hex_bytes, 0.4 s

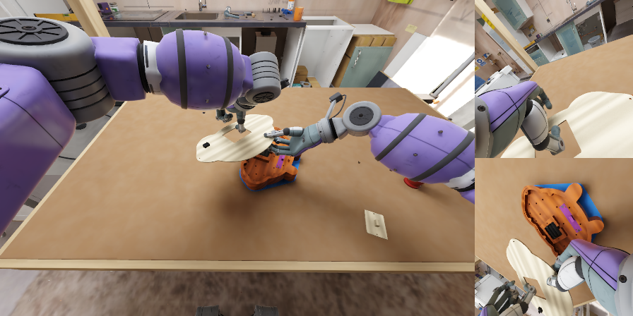R 91 328 355, -99 -1 12, 0 99 11, 0, tips 16 40 124, 21 52 126, 5 50 123, -12 47 121. L -18 327 410, -3 100 5, 65 6 -76, 24, tips 16 -20 106, 17 -74 108, 7 -44 74, -10 -40 66. Base. Head 0 50. Camera 1256, 0 77 64, 100 0 0

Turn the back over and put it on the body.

7F38D38297E27CF798FFF80080080080080080080080080080080080080A7F56B0800800800C1B800800800800800800800800800800800800800800800800800
